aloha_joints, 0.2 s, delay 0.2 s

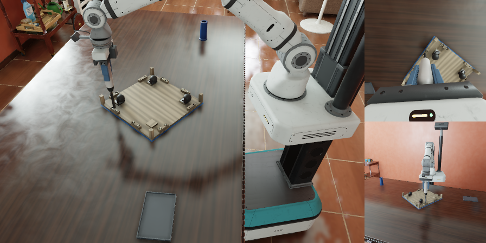R joints 7 47 65 0 68 4, 729 -85 186, 1 0 -100, -19 -98 -1, 30. Torso joints 455. Base. Camera 612 829 776, -13 -72 -68, -99 17 0
[0.127, 0.812, 1.143, 0.002, 1.184, 0.064, 0.27, 0.455, 0.000, 0.000, 0.000]

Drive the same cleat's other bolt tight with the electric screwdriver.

[0.112, 0.786, 1.193, 0.002, 1.160, 0.078, 0.00, 0.455, 0.000, 0.000, 0.000]
